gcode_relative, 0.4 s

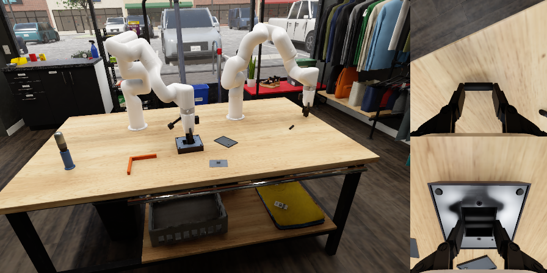R 396 -25 54, 0 0 -100, -100 -5 0, 53. L 183 774 47, 0 0 -100, 93 -37 0, 48. Camera 1522 -112 629, -88 14 -45, 17 98 -4

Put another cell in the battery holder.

T2 G91 G1 X-0.1 Y0.6 Z17.0 A0.0 B0.0 C0.0 S44.3
